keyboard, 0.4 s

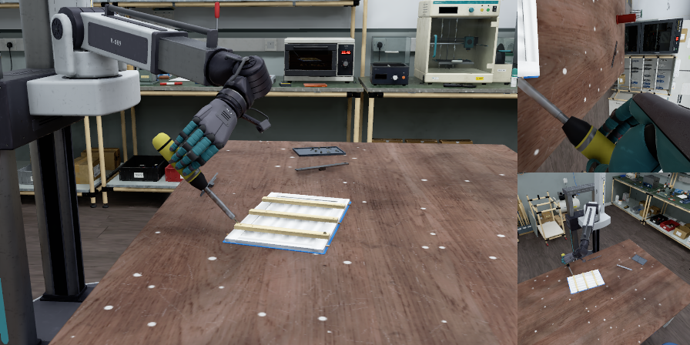R -139 267 1054, -72 69 -3, 8 3 -100, 28, tips 16 27 121, 21 71 123, 3 70 123, -12 69 119, -28 67 108. Base. Camera 1165, 0 26 97, 100 0 0

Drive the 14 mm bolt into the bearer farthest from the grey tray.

> x15
